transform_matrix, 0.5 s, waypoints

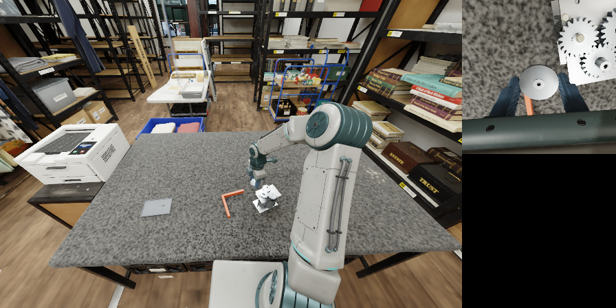R 528 46 118, 0 0 -100, -94 -33 0, 49. Base. Camera 8 153 764, 75 2 -66, 3 -100 0
matrix: 0.327 -0.945 0.003 0.528 -0.945 -0.327 0.000 0.046 0.001 -0.003 -1.000 0.118; gripper: 0.049
base: 0.000 0.000 0.000

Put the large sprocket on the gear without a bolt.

matrix: 0.449 -0.894 -0.003 0.467 -0.894 -0.449 0.000 0.006 -0.001 0.003 -1.000 0.152; gripper: 0.039
base: 0.000 0.000 0.001
